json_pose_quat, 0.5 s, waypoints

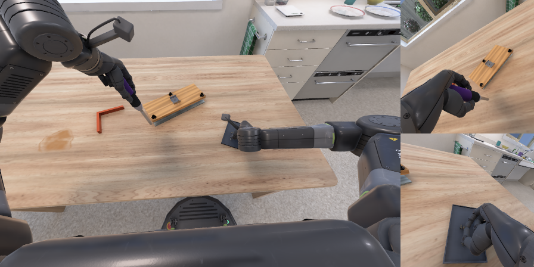R 439 -189 13, 23 23 -95, 73 -69 1, 0, tips 18 39 106, 19 51 108, 6 44 66, -10 42 59, -21 40 53. L 439 190 274, -10 -11 -99, -98 -19 12, 23, tips 15 -28 123, 23 -66 125, 7 -66 125, -10 -43 56, -22 -42 51. Base. Head -3 53. Camera 107 -4 559, 53 -4 -85, -6 -100 1
{"right": {"position": [0.439, -0.189, 0.013], "rotation": [0.060, -0.905, -0.392, -0.152], "gripper": 0.000, "thumb": [0.018, 0.039, 0.106], "index": [0.019, 0.051, 0.108], "middle": [0.006, 0.044, 0.066], "ring": [-0.010, 0.042, 0.059], "little": [-0.021, 0.040, 0.053]}, "left": {"position": [0.439, 0.190, 0.274], "rotation": [0.072, 0.770, -0.634, -0.004], "gripper": 0.023, "thumb": [0.015, -0.028, 0.123], "index": [0.023, -0.066, 0.125], "middle": [0.007, -0.066, 0.125], "ring": [-0.010, -0.043, 0.056], "little": [-0.022, -0.042, 0.051]}, "base": [0.000, 0.000, 0.000], "head": [-0.059, 0.922]}

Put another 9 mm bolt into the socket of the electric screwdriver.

{"right": {"position": [0.441, -0.116, 0.012], "rotation": [0.097, -0.817, -0.548, -0.150], "thumb": [0.018, 0.042, 0.105], "index": [0.020, 0.048, 0.106], "ring": [-0.010, 0.041, 0.059]}, "left": {"position": [0.449, 0.142, 0.229], "rotation": [0.257, 0.744, -0.607, 0.113], "gripper": 0.008, "thumb": [0.016, -0.050, 0.117], "index": [0.022, -0.058, 0.123], "middle": [0.006, -0.056, 0.121], "little": [-0.021, -0.042, 0.051]}}
